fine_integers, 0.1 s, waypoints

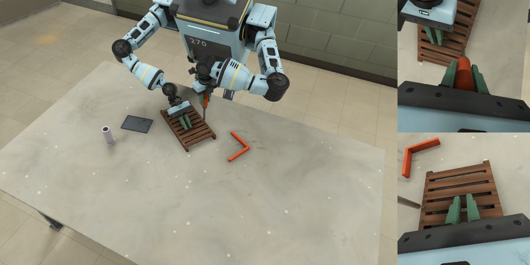R 468 61 40, 39 66 -64, 86 -50 0, 13. L 390 118 180, 0 0 -100, -86 51 0, 30. Base. Camera 1301 524 1118, -58 -28 -76, -43 90 0
46816,6078,4047,-21824,-12578,-10251,1340,39032,11836,17983,15577,-27248,40,2953,0,0,0

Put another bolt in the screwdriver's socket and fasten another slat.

46903,5897,4447,-21960,-12518,-10146,1374,39213,11922,19183,15560,-27241,54,19,-12,47,0
